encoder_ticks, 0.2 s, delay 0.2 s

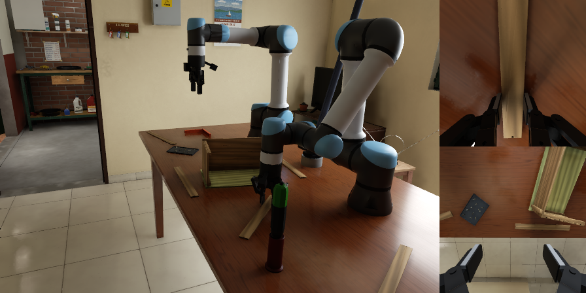R joints 12 3 86 89 90 12, 532 -179 355, 0 0 -100, 0 100 0, 85. L joints -1 3 142 145 90 41, 412 293 25, 0 0 -100, 67 -74 0, 30. Camera 963 1176 561, -36 -88 -31, -93 37 2
2189,2080,3027,3059,3072,2188,85,2033,2087,3662,3702,3070,2513,30

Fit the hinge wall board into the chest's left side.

2173,2105,3037,3094,3072,2081,85,2037,2039,3647,3639,3070,2511,21
